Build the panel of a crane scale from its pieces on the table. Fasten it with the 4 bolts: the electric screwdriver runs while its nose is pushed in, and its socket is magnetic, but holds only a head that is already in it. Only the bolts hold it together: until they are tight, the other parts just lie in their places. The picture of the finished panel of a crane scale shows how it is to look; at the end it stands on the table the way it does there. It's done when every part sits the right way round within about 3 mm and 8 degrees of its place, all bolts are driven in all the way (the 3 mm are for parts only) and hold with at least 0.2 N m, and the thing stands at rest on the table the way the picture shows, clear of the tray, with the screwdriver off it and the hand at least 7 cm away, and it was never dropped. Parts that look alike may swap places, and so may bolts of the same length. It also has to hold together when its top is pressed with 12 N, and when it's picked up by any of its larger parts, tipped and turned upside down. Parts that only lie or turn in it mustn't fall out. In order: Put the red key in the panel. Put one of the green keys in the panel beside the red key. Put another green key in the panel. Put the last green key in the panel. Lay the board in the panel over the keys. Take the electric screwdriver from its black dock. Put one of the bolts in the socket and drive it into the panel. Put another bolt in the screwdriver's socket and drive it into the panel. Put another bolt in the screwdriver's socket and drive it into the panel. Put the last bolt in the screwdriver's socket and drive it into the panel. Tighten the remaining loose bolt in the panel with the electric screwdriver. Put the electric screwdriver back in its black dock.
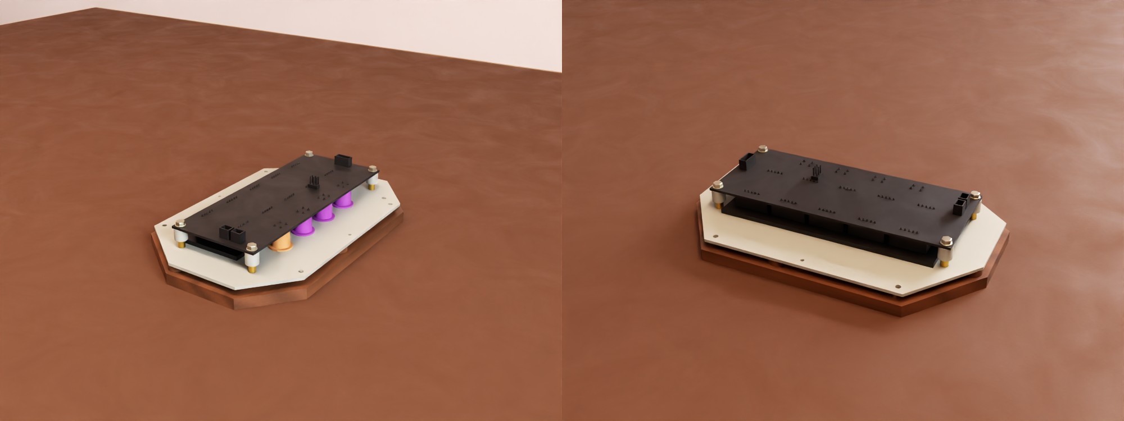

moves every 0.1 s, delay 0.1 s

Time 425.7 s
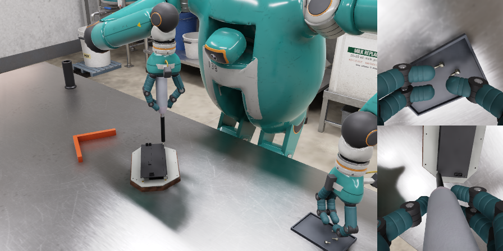C528 R480612495494600499403494477018t500483643i512519645m488517645e430578542 L574646409492600496515497401010t500515630i512487631m488487631e634543436

R500500500
hold
hold
Re503509501
hold
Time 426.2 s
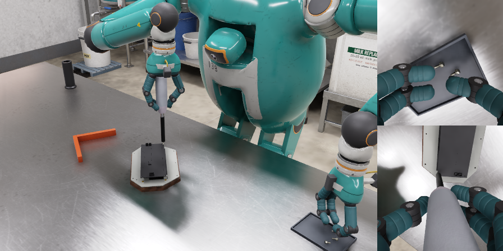C528 R480612495494600499403494477018t500483643i512519645m488517645e431579543 L574646409492600496515497401010t500515630i512487631m488487631e634543436

hold
hold
R500501500
R499501499
R498501499m500481492
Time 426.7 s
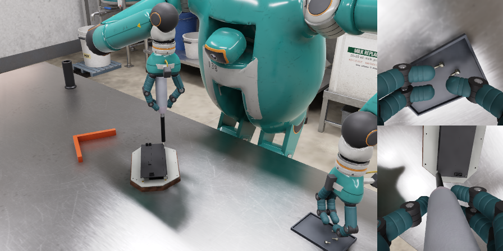C528 R480612495494600499403494477018t500483643i512519645m488517645e431580543 L574646409492600496515497401010t500515630i512487631m488487631e634543436

R498500499
hold
R500500500
R500500501
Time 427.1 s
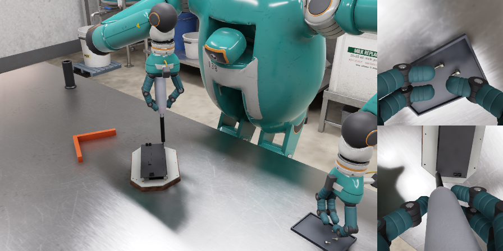C528 R479612494495600499403495477018t500483643i512519645m488517645e431580543 L574646409492600496515497401010t500515630i512487631m488487631e634543436

R501500502
hold
R499500500
hold
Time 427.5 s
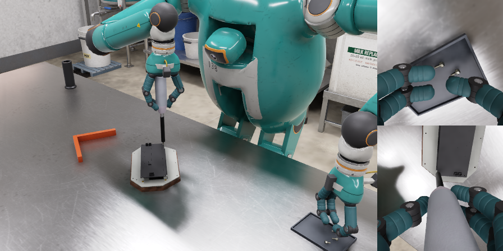C528 R479612495494600499403494477018t500483643i512519645m488517645e431580543 L574646409492600496515497401010t500515630i512487631m488487631e634543436

R498500499
hold
R500500499
R502501500
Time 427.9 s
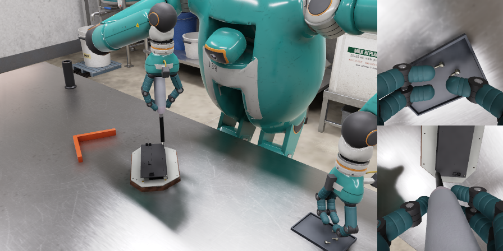C528 R479612495495600499403494477018t500483643i512519645m488517645e431580543 L574646409492600496515497401010t500515630i512487631m488487631e634543436

R502500500
R502500500
R501500500
R500500501
